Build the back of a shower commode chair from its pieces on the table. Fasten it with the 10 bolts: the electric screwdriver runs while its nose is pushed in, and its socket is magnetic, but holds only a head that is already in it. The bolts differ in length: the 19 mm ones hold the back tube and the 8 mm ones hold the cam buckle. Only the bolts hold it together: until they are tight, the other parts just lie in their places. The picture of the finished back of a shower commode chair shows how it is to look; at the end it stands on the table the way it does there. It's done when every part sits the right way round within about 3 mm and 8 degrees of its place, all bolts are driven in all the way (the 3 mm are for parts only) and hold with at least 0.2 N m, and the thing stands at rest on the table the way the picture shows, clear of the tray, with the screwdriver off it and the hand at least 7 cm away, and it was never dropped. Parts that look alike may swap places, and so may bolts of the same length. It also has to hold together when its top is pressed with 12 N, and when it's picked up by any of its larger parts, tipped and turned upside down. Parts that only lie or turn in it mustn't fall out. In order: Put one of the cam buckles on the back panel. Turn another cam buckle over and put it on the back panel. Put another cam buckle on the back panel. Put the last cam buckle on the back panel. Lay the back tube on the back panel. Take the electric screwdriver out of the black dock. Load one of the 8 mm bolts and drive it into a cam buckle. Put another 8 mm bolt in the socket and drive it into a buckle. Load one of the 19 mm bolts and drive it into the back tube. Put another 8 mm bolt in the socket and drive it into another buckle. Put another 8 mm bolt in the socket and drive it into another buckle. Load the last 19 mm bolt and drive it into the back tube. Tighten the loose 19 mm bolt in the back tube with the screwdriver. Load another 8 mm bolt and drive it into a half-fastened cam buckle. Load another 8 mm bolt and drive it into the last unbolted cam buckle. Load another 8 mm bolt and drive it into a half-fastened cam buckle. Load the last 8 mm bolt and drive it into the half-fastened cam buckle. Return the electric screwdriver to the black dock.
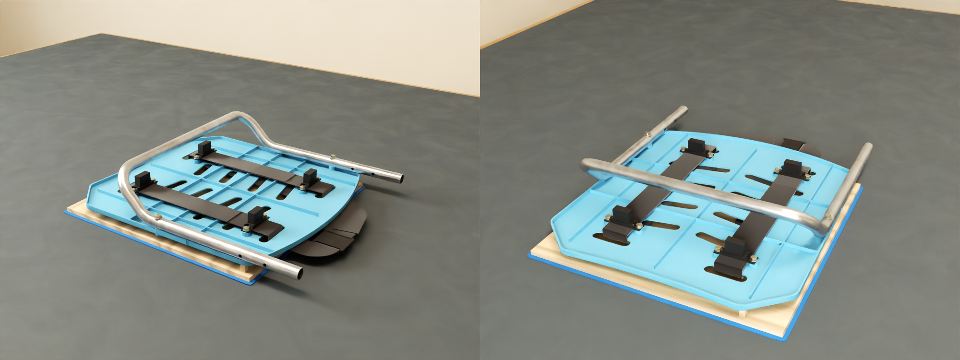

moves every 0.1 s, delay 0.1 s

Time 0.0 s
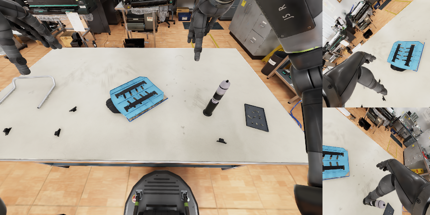C554 R525543341501600498501502600096t515488623i521606624m504606625r487607622l472604602e589537299 L425535316501600501498501400096t515512623i521394624m504394625r487393622l472396602e374542270

R501499499 L501499499
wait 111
R500500498500500501500
R498501498499500502500
R495503497498500504500e501501500
R491504496496499507500
R487506495495499509500e502501499
R484508493492500512500e502502499
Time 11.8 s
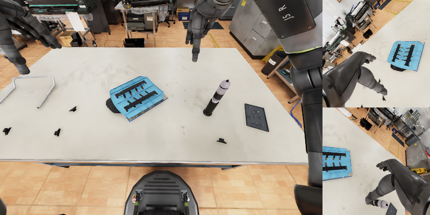C554 R523544340496600495500505600096t515488623i521606624m504606625r487607622l472604602e590537299 L425534316501600501498501400096t515512623i521394624m504394625r487393622l472396602e374542270

R480509491491501514500e503501498
R477510489488501517500e503504499
R475509487486502519500e503504499
R473508485483503521500e504505499
R471505482480505523500e504505499
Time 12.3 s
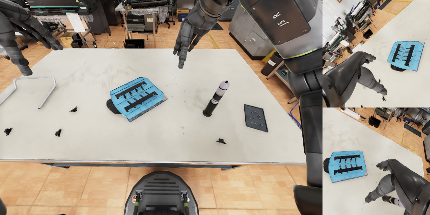C554 R510550335470592477498524597096t515488623i521606624m504606625r487607622l472604602e591539299 L425535317501600501498501400096t515512623i521394624m504394625r487393622l472396602e374543270

R469501480477506525500e504505499
R468498479473508526500e505506499
R469493480470511527500e505506499
R470487481465513528500e505507498
R472480484461515529500e506507498
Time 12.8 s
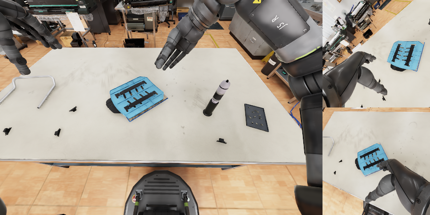C554 R494546325433556451492560580096t515488623i521606624m504606625r487607622l472604602e593541298 L425534316501600501498501400096t515512623i521394624m504394625r487393622l472396602e374542270

R475475489457517528500e506507498
R479471497453518527500e506508498
R484467506449519527500e505507497
R489466515444521527500e507507496
R496468524440522525500e507508497
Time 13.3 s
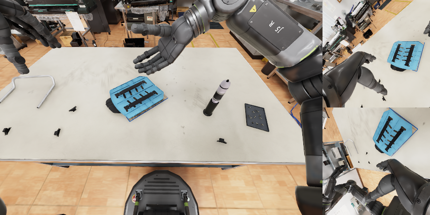C554 R482532323411491456475592532096t515488623i521606624m504606625r487607622l472604602e595543297 L425534316501600501498501400096t515512623i521394624m504394625r487393622l472396602e374542269

R502472535437521524500e507508497
R509478545435521524500e506508497
R515486553434521524500e507507496
R521496559432521524500
R527507563431521525500e506507496
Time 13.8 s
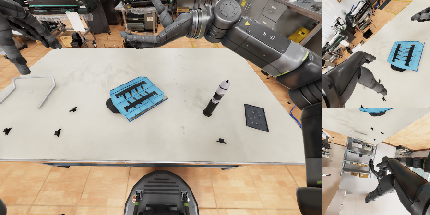C554 R485519348425445536434559453096t515488623i521606624m504606625r487607622l472604602e599547295 L425535316501600501498501400096t515512623i521394624m504394625r487393622l472396602e374542270

R532518565430522526500
R537526563431523527500
R539531557435525527500
R538530548441526524500
R536524537449526521500e501489499
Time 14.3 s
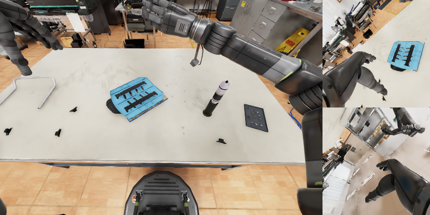C554 R502533380466500594410470467096t515488623i521606624m504606625r487607622l472604602e601548294 L425535317501600501498501400096t515512623i521394624m504394625r487393622l472396602e374542269

R533516525457526517500
R530510515465525513500
R527503508471525510500
R525498502475524508500e495484502
R523495497478523507500
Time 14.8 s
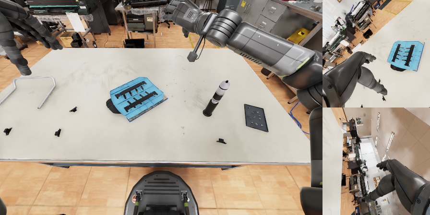C554 R517543389494551586420446527096t515488623i521606624m504606625r487607622l472604602e601544294 L425535316501600501498501400096t515512623i521394624m504394625r487393622l472396602e374542269

R523494492480521506500
R525495489481521506500
R527497487481521506500
R528500485480521507500
R528502484480520509500
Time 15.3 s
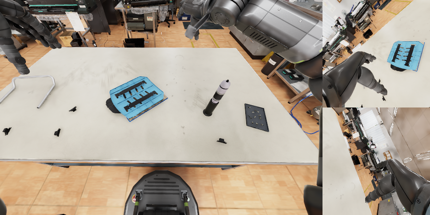C554 R529542385513578562443455569096t515488623i521606624m504606625r487607622l472604602e599536293 L425534316501600501498501400096t515512623i521394624m504394625r487393622l472396602e374542270

R529504483480520510500
R529505483479520510500
R527505482480518510500
R524506481481516510500
R522506482483515510500
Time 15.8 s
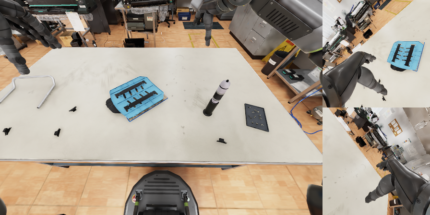C554 R543546374513596525478478595096t515488623i521606624m504606625r487607622l472604602e600532291 L425534316501600501498501400096t515512623i521394624m504394625r487393622l472396602e374542270

R519505483485513509500
R516503485487511507500
R512502487489509505500
R509501490492506504500
R506500493495504503500
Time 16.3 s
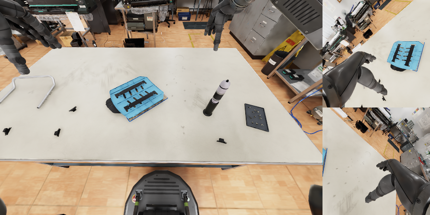C554 R550548366503600501498499600096t515488623i521606624m504606625r487607622l472604602e602531290 L425534316501600501498501400096t515512623i521394624m504394625r487393622l472396602e374542270

R503499496497502502500
R501499498
hold
hold
hold
hold
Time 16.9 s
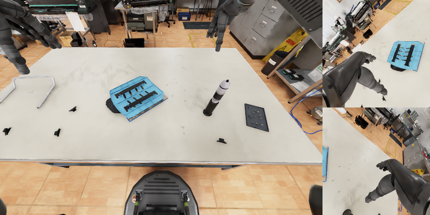C554 R550548365501600497501503600096t515488623i521606624m504606625r487607622l472604602e602531290 L425534316501600501498501400096t515512623i521394624m504394625r487393622l472396602e374542270

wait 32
Li499500500m500510500r500504501
Li497500500m500534493r500524499l501512505
Li495500500m501554471r501557481l505543504
Li495500500m502547457r502558455l507562480
Lm502525463r503536451l505548456
Lr501510470l503520459
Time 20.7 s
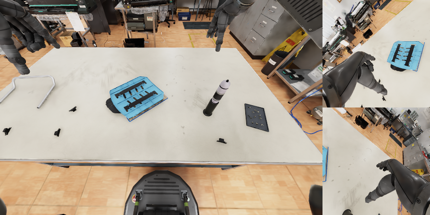C554 R550548365501600497501503600096t515488623i521606624m504606625r487607622l472604602e602531290 L425534316501600501498501400073t515512623i516395624m505453589r489457589l478454594e374542270

Lm500502493
Lm500500495r500500498l500499492
Lr500500498
Ll500499497
Rm500499500 Lr500500498
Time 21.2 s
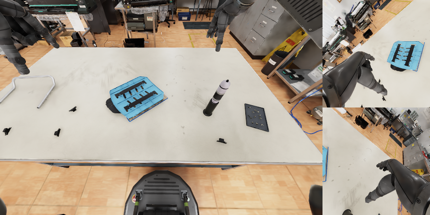C554 R550548365501600497501503600096t515488623i521606624m504606625r487607622l472604602e602531290 L425534316501600501498501400072t515512623i515395624m506456575r490461569l478461560e374542270

Ri498500500m500485500r500492501l500498501 Lr500500498
Ri496500500m500453485r500462496l502480507
Ri495500500m501446465r502438471l505449498 Lr500500498
Rm502460454r502448450l507439471 Lr500499499
Ri498500500m502484466r503476452l505461452 Lr500499499
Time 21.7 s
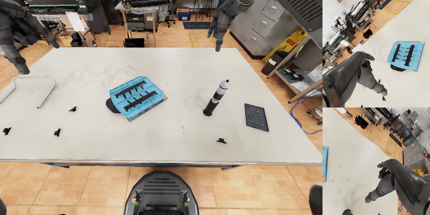C554 R550548365501600497501503600076t515488623i517605624m505552599r488551604l475564606e602531290 L425534316501600501498501400072t515512623i515395624m506456575r490461567l479461559e374542270

Rl502487463
Rm501499495l500501484
hold
Rm500500499l501500498
Rl500500499
Rl500500499
hold
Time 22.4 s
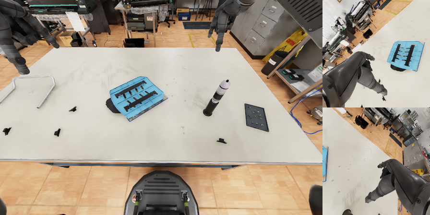C554 R550548365501600497501503600072t515488623i515606624m506544574r490540567l478539560e602531290 L425534316501600501498501400072t515512623i515395624m506456575r490460566l479461559e374542270

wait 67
R502496492500497501500t500506502i500495502
R505492482499491502500t500511502i500489502
R510486469497484504500t500511501i500489501
R514482458495478506500t500510499i500488496
R516482450494473507500t500508495i500490491e529506474
R516487445494470508500t499510490i500488484 Le500499500
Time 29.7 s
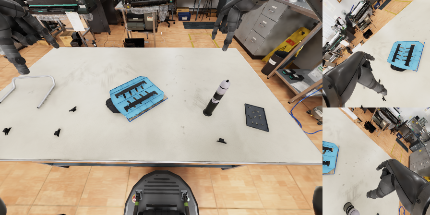C554 R553544356497600494483505598052t515501625i515591625m506544574r490540567l478539560e608533285 L425534316501600501498501400072t515512623i515395624m506456575r490460566l479461559e374542269

R517492444494469508500t501512483i501489486e528512472
R518500445493468508500t501510487i501490492 Le502504504
R518498446493468509500t501511492i501490498
R517504445493468509500t501510498i501495500
R515514451494471508500t500501499i500499500
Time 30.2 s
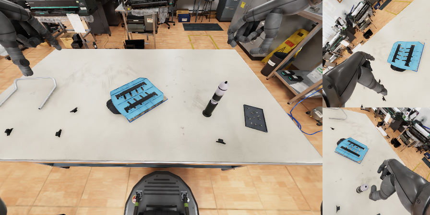C554 R561542331490598482438508578025t516518607i517572608m506544574r490540567l478539560e621540274 L425536317501600501498501400072t515512623i515395624m506456575r490460566l479461559e374543270

R512529460495477506500t500505498i501495498m500500498r500500498l500500498
R508544470496483504500t500512495i502487494m500500497r500500497l501500497
R505551478497489503500t502520493i504481491m500500497r500500497
R503554482497492502500t502515495i502487495m500500497r500500497l501501497e514516472
R503555483498493502500t500492504i498511506m500500502r500500502l500500502 Le500500501
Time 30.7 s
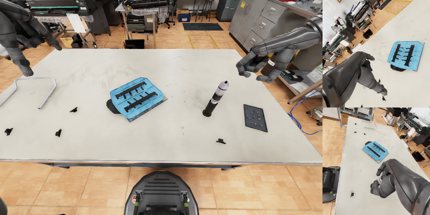C554 R566557313490595472414506551002t517534602i520558602m506544571r490540564l479539557e629550261 L425536317500600501498501400072t515512623i515395624m506456575r490460566l479461559e374543270

R502555484498493502500t499486506i497515507m500500502r500500502l500500503
R502554484499493502500
R502555483499493502500i499504501m500500502r500500501
R503555483499493502500
R502554484499493502500
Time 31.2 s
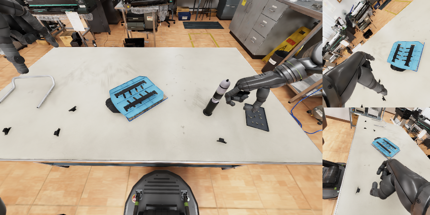C554 R567582305490594468409504541015t517526606i517568607m506544573r490540565l479539559e634554249 L425534316500600501498501400072t515512623i515395624m506456575r490460566l479461559e374542270

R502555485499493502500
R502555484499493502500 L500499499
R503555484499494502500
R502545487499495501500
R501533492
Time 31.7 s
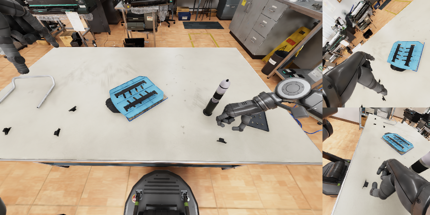C554 R569610297491593465404502530015t517525607i517568608m506544574r490540566l479539559e635559243 L425534316500600501498501400072t515512623i515395624m506456575r490460566l479461559e374542270

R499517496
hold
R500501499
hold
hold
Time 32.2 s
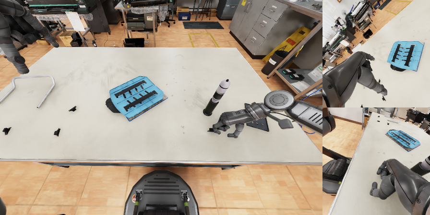C554 R569617295491593464404502528015t517525607i517568608m506544574r490540566l479539559e634561243 L425534316500600501498501400072t515512623i515395624m506456575r490460566l479461559e374542270

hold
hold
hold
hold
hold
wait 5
